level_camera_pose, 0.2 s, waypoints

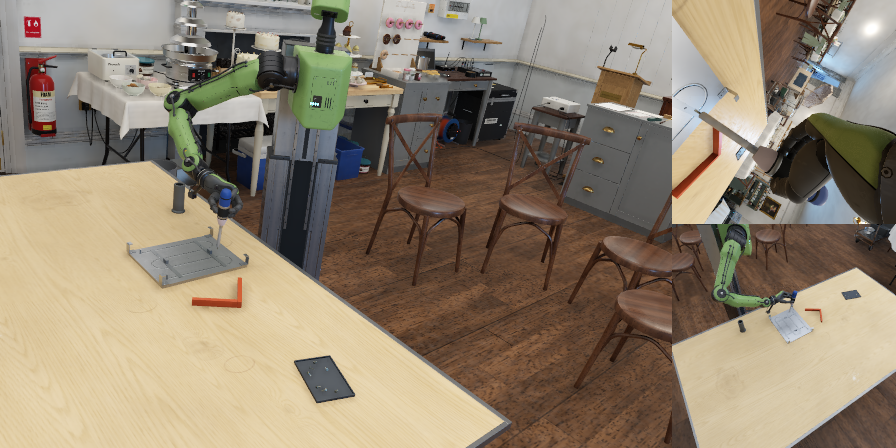R -227 719 1614, 9 17 -98, 99 7 11, 26, tips 16 28 124, 24 69 125, 7 69 125, -10 43 56. Base. Camera 1657, 6 40 91, 99 -15 0
R443680653509517402599507511026t500500500i500500500m500500500r500500500 B500500500

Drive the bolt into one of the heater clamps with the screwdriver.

R445681651493516401599510495011t502525491i498485496m499489496r500499501
